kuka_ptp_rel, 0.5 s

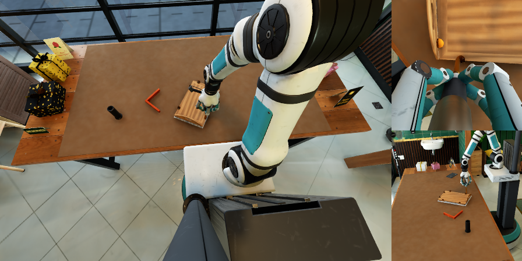R joints -10 13 135 6 33 86, 408 78 142, -4 5 -100, 17 -98 -5, 20, tips 0 -22 143, 17 -6 141, 10 12 140, -10 13 141, -19 -7 143. Torso joints 675. Base. Camera -1 182 836, 38 -4 -92, -10 -100 0

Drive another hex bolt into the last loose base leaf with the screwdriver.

PTP_REL {A1 0.00, A2 0.45, A3 0.08, A4 0.08, A5 -0.53, A6 -0.10}
GRIP(5.3)
